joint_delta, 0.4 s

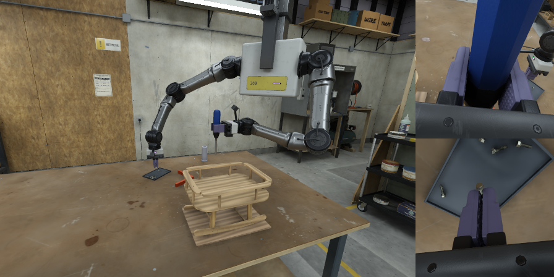R joints 39 62 -88 70 83 -41 140, 381 -529 60, 1 4 -100, 76 -65 -2, 2. L joints 25 12 -87 112 -55 -50 -103, 331 -161 328, 74 -67 -1, -67 -74 0, 32. Torso joints 540. Base. Camera 1157 301 519, -83 -50 -25, -52 85 3

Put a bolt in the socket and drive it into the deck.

R436562574644666592353502 L517410551470544404427488 B500500500
